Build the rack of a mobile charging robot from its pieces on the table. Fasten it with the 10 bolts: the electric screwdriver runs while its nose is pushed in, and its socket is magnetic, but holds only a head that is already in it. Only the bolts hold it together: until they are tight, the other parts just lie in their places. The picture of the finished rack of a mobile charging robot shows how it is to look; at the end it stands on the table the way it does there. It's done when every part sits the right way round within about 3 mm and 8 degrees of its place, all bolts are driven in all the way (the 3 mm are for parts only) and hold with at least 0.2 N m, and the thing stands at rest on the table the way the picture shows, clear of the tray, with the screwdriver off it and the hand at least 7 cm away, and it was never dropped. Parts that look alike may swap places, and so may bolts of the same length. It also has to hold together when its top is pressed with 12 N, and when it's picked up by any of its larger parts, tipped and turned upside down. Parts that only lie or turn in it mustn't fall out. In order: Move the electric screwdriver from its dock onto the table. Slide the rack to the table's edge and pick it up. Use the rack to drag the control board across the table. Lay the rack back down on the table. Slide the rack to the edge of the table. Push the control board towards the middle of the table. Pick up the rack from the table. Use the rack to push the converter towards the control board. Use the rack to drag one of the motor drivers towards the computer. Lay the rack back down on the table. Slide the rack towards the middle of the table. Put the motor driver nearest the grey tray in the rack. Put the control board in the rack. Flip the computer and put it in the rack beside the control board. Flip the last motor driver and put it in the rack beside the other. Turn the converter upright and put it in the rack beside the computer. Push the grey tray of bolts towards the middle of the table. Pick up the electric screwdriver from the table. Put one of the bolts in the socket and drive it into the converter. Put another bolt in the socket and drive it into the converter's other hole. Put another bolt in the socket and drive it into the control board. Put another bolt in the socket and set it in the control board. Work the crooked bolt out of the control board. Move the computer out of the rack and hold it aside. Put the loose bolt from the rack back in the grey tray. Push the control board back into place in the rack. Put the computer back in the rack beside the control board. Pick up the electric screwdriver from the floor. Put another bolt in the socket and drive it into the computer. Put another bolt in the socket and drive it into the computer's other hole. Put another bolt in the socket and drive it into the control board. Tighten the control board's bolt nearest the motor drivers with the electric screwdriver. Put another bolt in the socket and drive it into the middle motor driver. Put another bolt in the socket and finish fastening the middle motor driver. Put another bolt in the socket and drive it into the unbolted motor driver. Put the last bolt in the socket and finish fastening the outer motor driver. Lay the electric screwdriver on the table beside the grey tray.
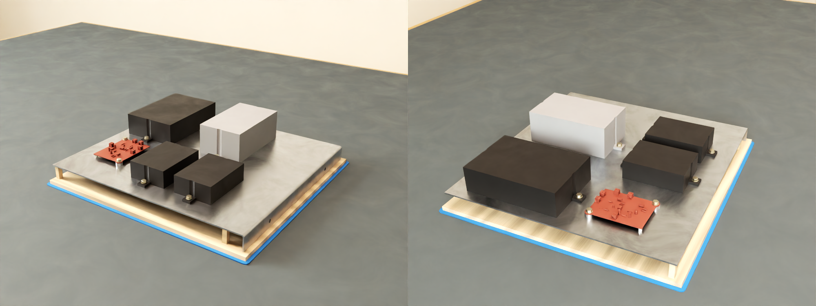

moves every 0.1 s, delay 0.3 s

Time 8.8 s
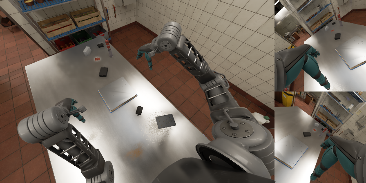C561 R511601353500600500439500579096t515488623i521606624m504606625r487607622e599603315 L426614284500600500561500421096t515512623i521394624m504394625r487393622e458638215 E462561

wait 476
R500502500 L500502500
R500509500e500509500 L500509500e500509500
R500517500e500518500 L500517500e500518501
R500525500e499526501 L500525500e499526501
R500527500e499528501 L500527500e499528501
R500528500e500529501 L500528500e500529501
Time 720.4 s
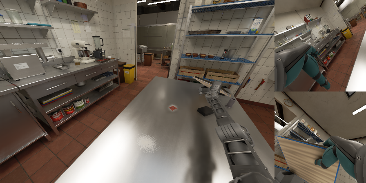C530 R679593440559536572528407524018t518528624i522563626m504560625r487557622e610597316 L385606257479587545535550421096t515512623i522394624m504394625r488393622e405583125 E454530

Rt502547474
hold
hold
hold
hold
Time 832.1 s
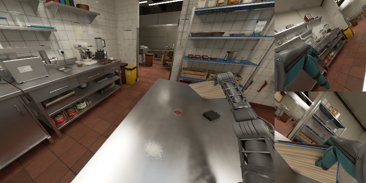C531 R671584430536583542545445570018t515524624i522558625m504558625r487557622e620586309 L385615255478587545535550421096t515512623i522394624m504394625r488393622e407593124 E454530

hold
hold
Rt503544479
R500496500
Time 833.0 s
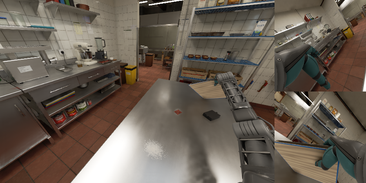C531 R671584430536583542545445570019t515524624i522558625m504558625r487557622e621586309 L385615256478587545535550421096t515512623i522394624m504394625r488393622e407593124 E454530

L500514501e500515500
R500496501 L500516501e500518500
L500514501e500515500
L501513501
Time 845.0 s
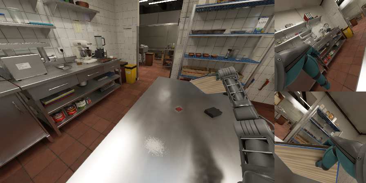C530 R667569433542577548540437566019t513523624i522557625m504557625r487557622e620583313 L386613256478587545536550421096t515512623i522394624m504394625r488393622e409591124 E454530

R494486499508502495500t504546479i497481491
R495488500509503494500i499480490
R497491500509503494500i502477488
R497494502508503494500m500493496
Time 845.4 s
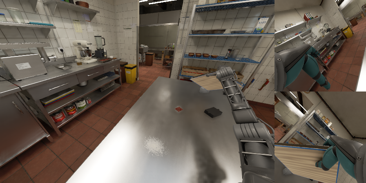C530 R665564433548570553537429560019t512523624i519556625m504557625r487557622e621587312 L386613256478587545536550421096t515512623i522394624m504394625r488393622e409591124 E454530

R499497503508502494500i500480490
R501499504509501493500t506547479i498483492
R503503505509501494500
R504506506509501494500
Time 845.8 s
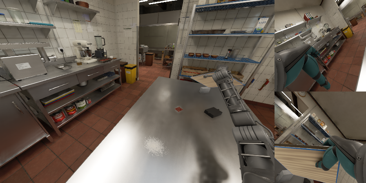C530 R664562433554561557535422551019t512522624i522555624m504556625r488557623e621591311 L386613256478587545536550421096t515512623i522394624m504394625r488393622e409591124 E454530

R504509507509500494500i495487494r500493497
R505511507509500493500t508548478i494490495m501494497
R505513507509501493500i495488494
R505515507510501494500i498484492e499507499
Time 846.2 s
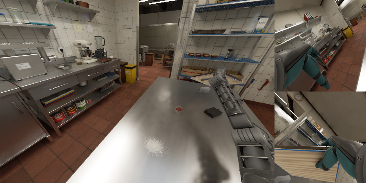C530 R665565435559552562530415543019t511521624i526553624m503556625r488558623e621594310 L386613256478587545536550421096t515512623i522394624m504394625r488393622e409591124 E454530

R504517507510500494500i499482491r501495498
R505519507510500493500t508547478i501481490
R506522507510501493500i503479490r501497499
R505522507510501493500t507548478
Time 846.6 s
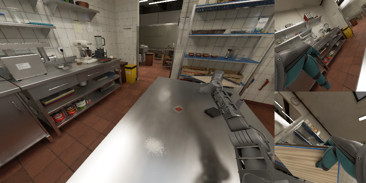C530 R667571438562542566525409534019t512522624i518556624m504556624r487555622e620597310 L386613256478587545536550421096t515512623i522394624m504394625r488393622e409591124 E454530

R504519507510500493500i501480490m500496498r500499500
R504514505509500493500i500481491
R503506503i499483492r500498499
Ri496487494
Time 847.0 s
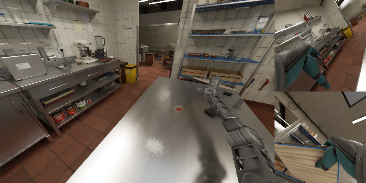C530 R668582441565531570519405524019t514521624i520555624m504555624r487554621e618598311 L386613256478587545536550421096t515512623i522394624m504394625r488393622e409591124 E454530

Ri495490495r501493497
R500497499503501498500t508547478i497484492m501492496r502490496
Rt508548477i497482491r502491496
Rt508547478i498481491
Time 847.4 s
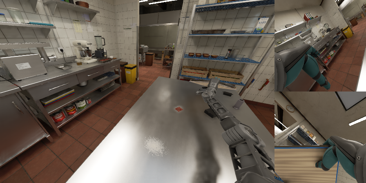C530 R669585442566525571515403520020t513522624i523556625m504558625r486558623e616596314 L386613256478587545536550421096t515512623i522394624m504394625r488393622e409591124 E454530

R501496500i500480490
Ri504478489m500494497r501494498
Ri501479489r500496498
Ri497483492r500494497
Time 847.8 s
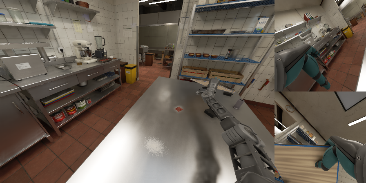C530 R669585442566524571515403519020t514522624i516557625m504557625r487555622e616596314 L386613256478587545536550421096t515512623i522394624m504394625r488393622e409591124 E454530

Ri498482491
Ri497482492
Ri500480490
Ri502478489r501495498
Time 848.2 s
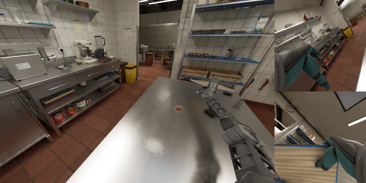C530 R669585441566524571515403519020t514522624i521557625m504557625r487557622e616596314 L386613256478587545536550421096t515512623i522394624m504394625r488393622e409591124 E454530

Ri500479490
Ri497483492
hold
Rr501493497
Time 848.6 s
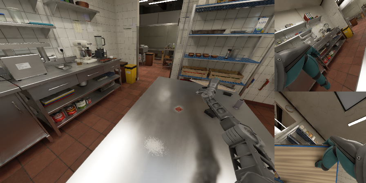C530 R669585442566524571515403519020t514522624i523556625m504557625r486557622e616596314 L386613256478587545536550421096t515512623i522394624m504394625r488393622e409591124 E454530

Ri496484493
hold
Ri496483492
hold
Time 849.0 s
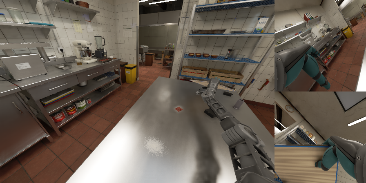C530 R669585441566523571514403519020t515522624i524556625m504557625r486557622e616596314 L386613256478587545536550421096t515512623i522394624m504394625r488393622e409591124 E454530

hold
hold
hold
hold
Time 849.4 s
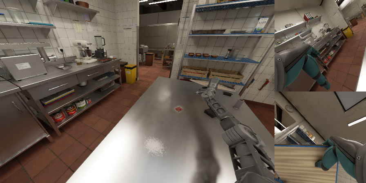C530 R669585441566523571514403519020t515522624i524556625m504557625r487557622e616596314 L386613256478587545536550421096t515512623i522394624m504394625r488393622e409591124 E454530

Rr502492497
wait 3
Rr501492496
Ri495482491
hold
Ri498481491
Ri504479491r500495498
Ri504479490m501495498
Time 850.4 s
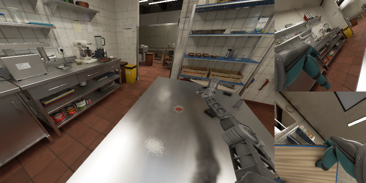C530 R669585442566524571514403519020t515522624i518557625m504557625r487557622e616596314 L386613256478587545536550421096t515512623i522394624m504394625r488393622e409591124 E454530

hold
hold
hold
hold
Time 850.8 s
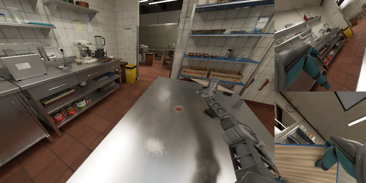C530 R669585442566524571515403519020t515522624i517557625m504557625r487556622e616596314 L386613256478587545536550421096t515512623i522394624m504394625r488393622e409591124 E454530

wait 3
Rt505547477
hold
Ri502479490
Rt505547478
Ri501480491
Ri498483492m500494497
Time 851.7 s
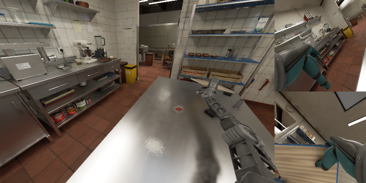C530 R669585442566524571515403519020t515522624i518557625m504557625r487556622e616596314 L386613256478587545536550421096t515512623i522394624m504394625r488393622e409591124 E454530

Ri498482492r501493497
Ri500480491
Ri499481491
Ri500480491
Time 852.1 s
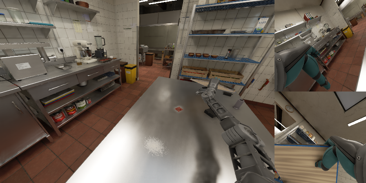C530 R669585441566524571515403519020t515522624i521557625m504557625r487557622e616596314 L386613256478587545536550421096t515512623i522394624m504394625r488393622e409591124 E454530

hold
Ri502479490
Ri497484493
Ri496486494
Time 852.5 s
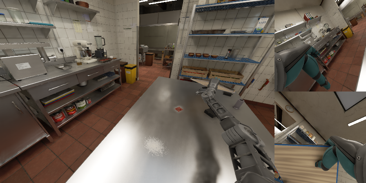C530 R669585441566524571515403519020t515522624i521557625m504557625r487556622e616596314 L386613256478587545536550421096t515512623i522394624m504394625r488393622e409591124 E454530

Ri497483493
Ri497483492
Rt505547477i498482491
Ri499481491
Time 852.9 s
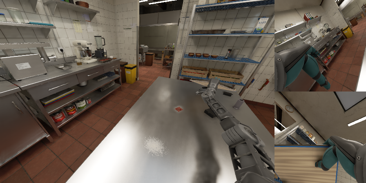C530 R669585441566523571514403519020t514522624i522557625m504557625r487558622e616596314 L386613256478587545536550421096t515512623i522394624m504394625r488393622e409591124 E454530

Rt505547478i500480491
Ri503479490
Ri500480491
Ri496485493r502492496
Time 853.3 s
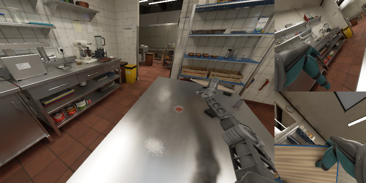C530 R669585442566524571515403519020t514522624i517557625m504557625r486557622e616596314 L386613256478587545536550421096t515512623i522394624m504394625r488393622e409591124 E454530

Rt506547478i497484493
Ri494487495
Ri497484493
Rt506547477i498482492r501493497
